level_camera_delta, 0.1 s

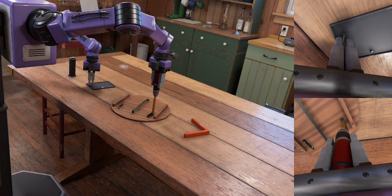R 104 466 1307, 0 100 0, 75 0 -66, 31. L -256 613 1617, 1 99 -11, 99 0 11, 7. Base. Camera 639, 5 38 92, 99 -12 0

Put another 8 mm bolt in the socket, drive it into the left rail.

R500502500500500500469 L500500500500500500502 B500500500
